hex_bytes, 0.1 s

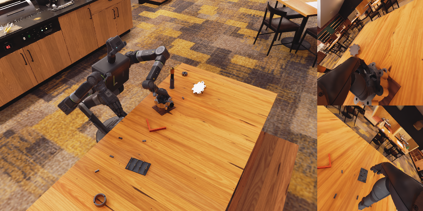R -297 1014 1092, 0 100 0, 84 1 -55, 96, tips 15 -12 123, 21 106 124, 4 106 125, -13 107 122, -28 104 102. L 17 1277 1450, 7 100 3, -95 7 -31, 8, tips 17 -30 106, 18 -62 108, 6 -44 74, -10 -40 66, -22 -39 59. Base. Camera 1383, -1 67 74, 100 2 0

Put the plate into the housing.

8008008008008008000008008008008008008008008008008008008008008008007FC7FA7E4800800800EA5800800800800800800800800800800800800800800800800800800
